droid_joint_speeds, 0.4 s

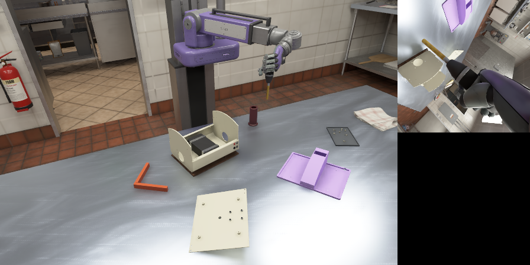R joints -29 86 64 -74 -95 1, 579 51 317, -25 -95 -16, 95 -21 -22, 0, tips 37 65 102, 19 31 75, 5 29 74, -8 26 68, -19 28 64. Torso joints 692. Base. Camera 1535 -523 711, -81 26 -53, 34 94 -6

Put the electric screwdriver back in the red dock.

[-0.17, -0.03, 0.012, 0.00, 0.07, 0.01, 1.00, 0.000, 0.000, 0.000, 0.000, 0.000, 0.000, 0.000, 0.000, 0.000, 0.000, 0.000, 0.000, 0.000, 0.000, 0.000, 0.000, 0.000, 0.000, 0.000]
